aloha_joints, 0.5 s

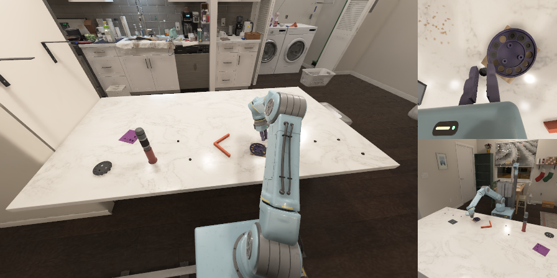R joints 21 51 9 76 -57 97 -58, 569 -212 820, -47 -24 -85, -44 90 -1, 16. Torso joints 405. Base. Camera 21 175 1396, 71 -8 -70, -12 -99 0
[0.358, 0.889, 0.158, 1.320, -0.989, 1.698, -1.011, 0.22, 0.405, 0.000, 0.000, 0.000]

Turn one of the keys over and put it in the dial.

[0.317, 0.903, 0.163, 1.341, -0.865, 1.738, -0.790, 0.12, 0.405, 0.000, 0.000, 0.000]
